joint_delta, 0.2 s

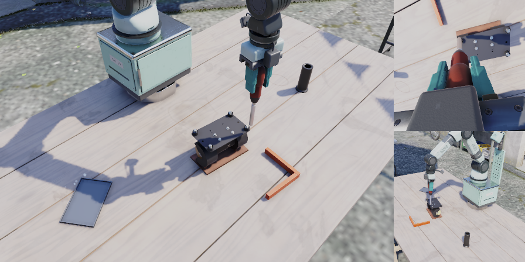R joints -6 29 -5 101 4 50 11, 485 -13 281, 1 0 -100, -21 -98 0, 35. Camera 879 -612 814, -51 49 -71, 70 71 -1

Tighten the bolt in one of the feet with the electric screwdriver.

R496498498507497498504465
